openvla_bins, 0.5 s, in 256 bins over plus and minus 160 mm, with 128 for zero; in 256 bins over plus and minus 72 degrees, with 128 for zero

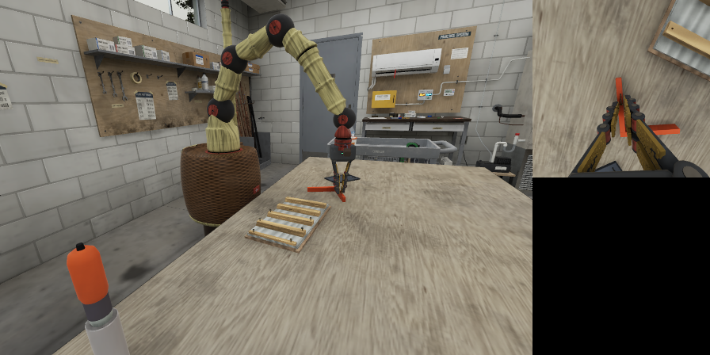R 305 43 986, 4 96 29, -100 2 6, 12. Base. Camera 1141, -3 -95 -29

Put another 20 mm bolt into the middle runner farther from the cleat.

127 119 125 105 127 130 23 128 128 128
